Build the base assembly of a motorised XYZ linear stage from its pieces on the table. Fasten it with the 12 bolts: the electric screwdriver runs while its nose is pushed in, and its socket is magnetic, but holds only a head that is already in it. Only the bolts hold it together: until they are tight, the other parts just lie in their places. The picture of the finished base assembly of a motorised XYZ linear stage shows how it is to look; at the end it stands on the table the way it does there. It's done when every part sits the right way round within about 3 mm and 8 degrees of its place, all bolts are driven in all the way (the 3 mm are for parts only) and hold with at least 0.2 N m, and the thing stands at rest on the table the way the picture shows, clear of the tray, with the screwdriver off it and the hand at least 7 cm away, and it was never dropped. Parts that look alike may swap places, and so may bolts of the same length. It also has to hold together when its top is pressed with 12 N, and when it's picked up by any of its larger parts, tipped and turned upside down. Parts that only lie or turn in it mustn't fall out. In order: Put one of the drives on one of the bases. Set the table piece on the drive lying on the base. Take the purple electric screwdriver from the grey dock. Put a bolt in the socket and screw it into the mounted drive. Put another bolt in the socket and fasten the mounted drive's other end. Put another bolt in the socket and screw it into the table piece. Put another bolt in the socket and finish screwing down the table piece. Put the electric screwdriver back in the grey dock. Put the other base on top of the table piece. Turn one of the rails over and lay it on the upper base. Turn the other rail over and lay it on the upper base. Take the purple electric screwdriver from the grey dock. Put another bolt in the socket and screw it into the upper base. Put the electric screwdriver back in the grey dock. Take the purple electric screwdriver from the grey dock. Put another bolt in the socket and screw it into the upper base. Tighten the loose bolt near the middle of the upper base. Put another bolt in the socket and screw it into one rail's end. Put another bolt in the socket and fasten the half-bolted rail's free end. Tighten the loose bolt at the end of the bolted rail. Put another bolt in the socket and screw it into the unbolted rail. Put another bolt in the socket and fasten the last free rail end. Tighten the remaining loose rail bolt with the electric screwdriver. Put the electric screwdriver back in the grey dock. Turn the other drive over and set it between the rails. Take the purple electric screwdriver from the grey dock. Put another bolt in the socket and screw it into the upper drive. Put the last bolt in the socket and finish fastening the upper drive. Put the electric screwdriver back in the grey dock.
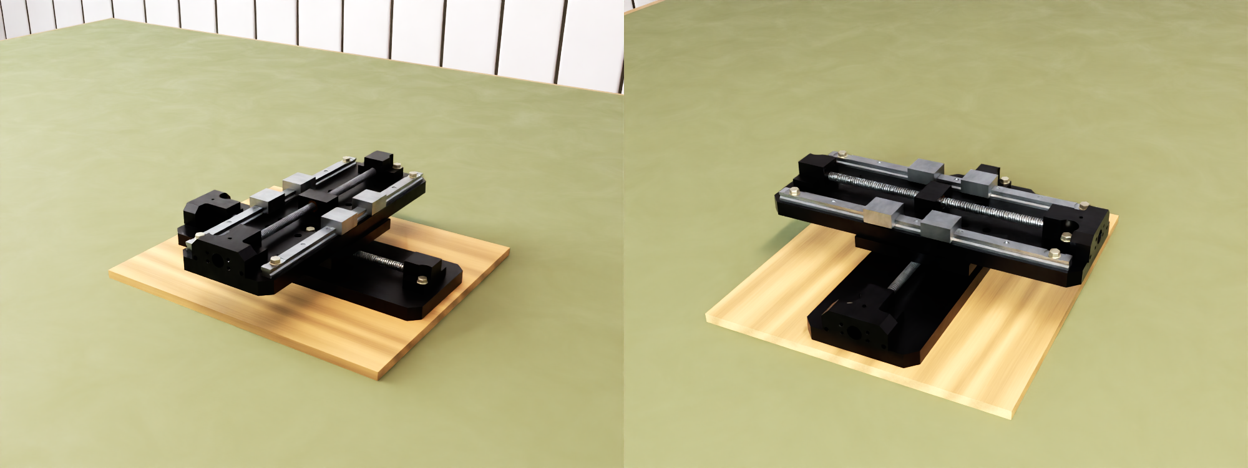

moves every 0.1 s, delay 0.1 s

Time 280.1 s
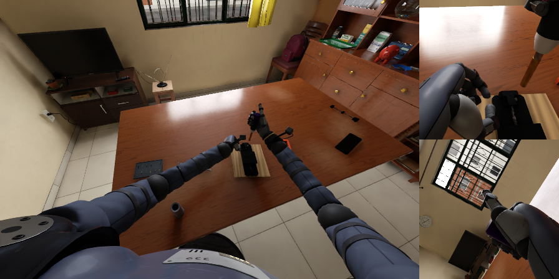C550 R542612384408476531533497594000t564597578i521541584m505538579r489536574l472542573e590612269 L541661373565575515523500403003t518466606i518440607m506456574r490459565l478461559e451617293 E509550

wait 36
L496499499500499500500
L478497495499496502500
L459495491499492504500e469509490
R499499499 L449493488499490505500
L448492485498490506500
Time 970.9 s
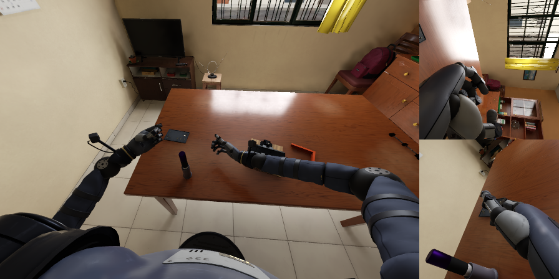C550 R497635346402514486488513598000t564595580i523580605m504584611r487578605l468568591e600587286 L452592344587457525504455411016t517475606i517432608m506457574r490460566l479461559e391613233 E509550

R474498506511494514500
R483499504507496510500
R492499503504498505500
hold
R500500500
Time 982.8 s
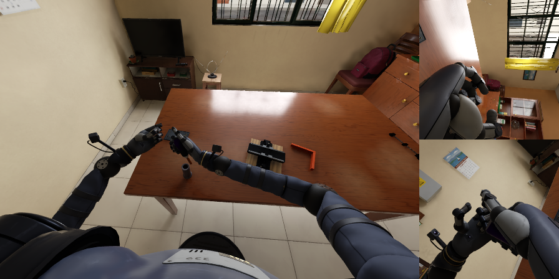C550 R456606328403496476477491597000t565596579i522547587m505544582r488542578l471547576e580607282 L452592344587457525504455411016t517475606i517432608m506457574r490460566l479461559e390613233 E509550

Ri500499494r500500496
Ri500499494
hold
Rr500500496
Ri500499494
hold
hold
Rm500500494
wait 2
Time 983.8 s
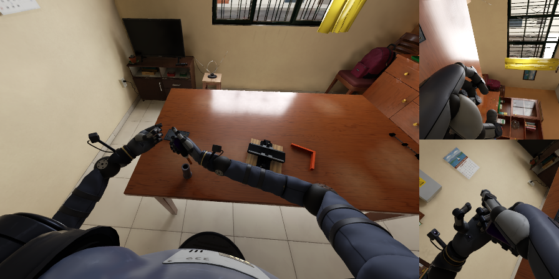C550 R456606328403496476477491597000t565596578i521546586m505543582r489541577l471547575e580607282 L452592344587457525504455411016t517475606i517432608m506457574r490460566l479461559e390613233 E509550

Rr500500496
hold
R500498500 L500498500
R500492500 L500492500
R499486500 L500486499
R500487500 L500487499
R500492500 L500492499
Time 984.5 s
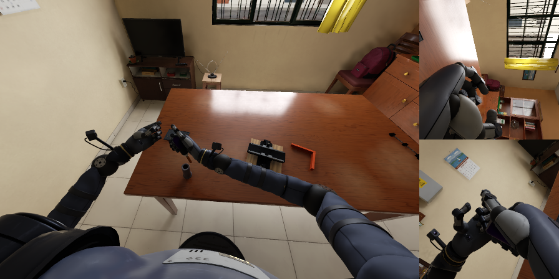C550 R456602328403496476477491597000t565596578i521546586m505542581r489540577l471547575e580607282 L452588343587457525504455411016t517475606i517432608m506457574r490460566l479461559e388611233 E509550

L500496500
hold
hold
hold
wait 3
B505500499
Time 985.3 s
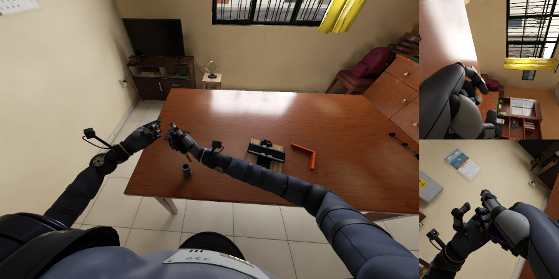C550 R456601328403496476477491597000t565596578i521546586m505542581r489540577l471547575e580607282 L452587344587457525504455411016t517475606i517432608m506457574r490460566l479461559e386609234 E509550

R502499500 L502500500 B515500495
R504500503500501500500 L505501503500501500500 B528500491
R507502507 L508502507500502500500 B541499486
R508502507499502499500 L509502508499502500500 B552499483
R508500506 L509501506499502500500 B559499482
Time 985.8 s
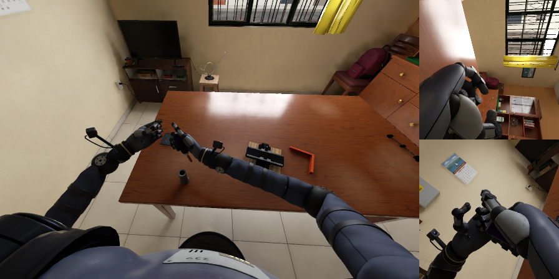C550 R457601329403495477478491597000t565596578i521546586m505542581r489540577l471547575e581608282 L453587345587457524502456410016t517475606i517432608m506457574r490460566l479461559e387610237 E509550

R505500502500501500500 B562499481
R503499500 L503500500 B562499480
L502500500 B559499481
B552499483
R499499498 L498499498 B543499486
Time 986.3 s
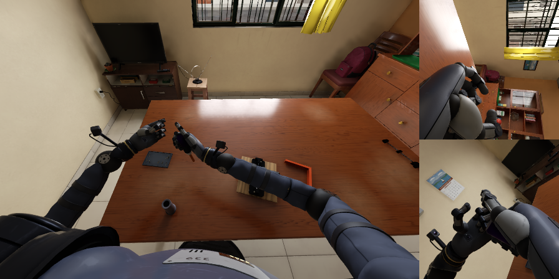C550 R460601329402495479480492598000t565596578i521546586m505542581r489540577l471547575e583609281 L456587345587457523501455411016t517475606i517432608m506457574r490460566l479461559e387610242 E509550

R496498496 L495498495501499500500 B531500491
R493498494501499499500 L493498493 B518500495
R492498494501498499500 L492498493500498500500 B506500494
R498498496 L498498495500499500500 B500500485
R508499500500502500500 L508499500500502500500 B499500475
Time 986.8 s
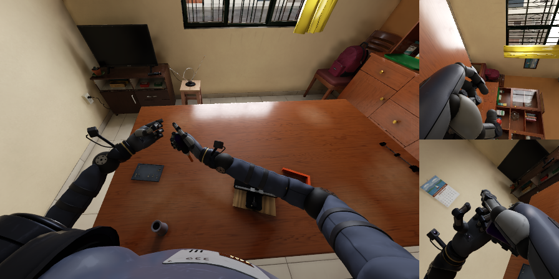C550 R458601328403496478478492597000t565596578i521546586m505542581r489540577l471547575e580608279 L453587344587457523502455411016t517475606i517432608m506457574r490460566l479461559e386610235 E509550

R514500504500503500500 L515500504500503500500 B500500474
R509500504 L509500504 B500500485
R495499499500499499500 L494500499500498500500
R484499494500497499500 L483500494500497500500
R485499494501497499500 L484499493500497500500
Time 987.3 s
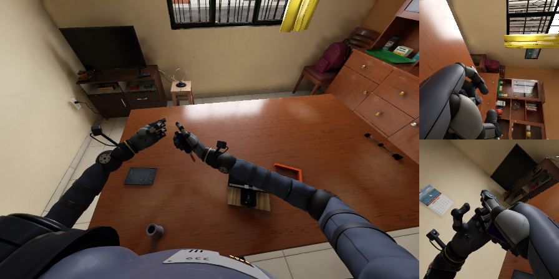C550 R459601329402495479479492598000t565596578i521546586m505542581r489540577l471547575e581609278 L455587345587457523501455411016t517475606i517432608m506457574r490460566l479461559e385610237 E509550

R493500498 L492499496
L500500500
hold
hold
hold
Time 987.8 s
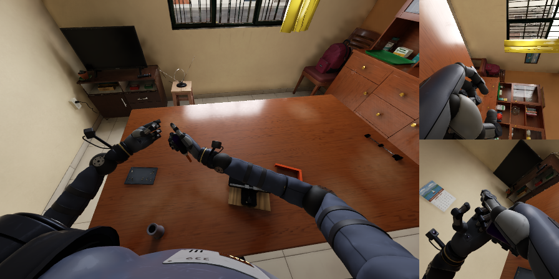C550 R456602328403496477477491597000t565596578i521546586m505542581r489540577l471547575e579608281 L451587344587457525504455411016t517475606i517432608m506457574r490460566l479461559e386609234 E509550

hold
hold
hold
hold
hold
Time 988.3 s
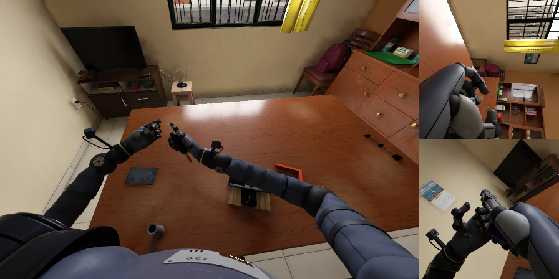C550 R456602328403496477477491597000t565596578i521546586m505542581r489540577l471547575e579608281 L452587344587457525504455411016t517475606i517432608m506457574r490460566l479461559e386610234 E509550

hold
hold
hold
hold
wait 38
R507499492503497502500 L494502499500502504500t500498500i500501500
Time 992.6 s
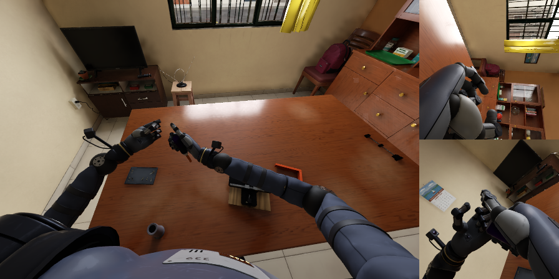C550 R456601328403496477477491597000t565596578i521546586m505542581r489540577l471547575e580608281 L452587344587457525504455411016t517475606i517432608m506457574r490460566l479461559e386610234 E509550

R520499479507491505500 L484508498499505512500t501493498i501507498m500500498r500500498l500500499
R531499470509486508500 L476515497498508519500t501487496i502512495m500500497r500500497l501500497
R536500465510484509500 L473524496498510523500t502482492i503517491m500500497r500500497
R536500463510483510500i500499494m500500494 L471529495499511525500t501487495i502511495m500500497r500500497l501499497
R536499462509483511500 L469529495500512525500t502489496i502509497m500500497r500500497l500500497
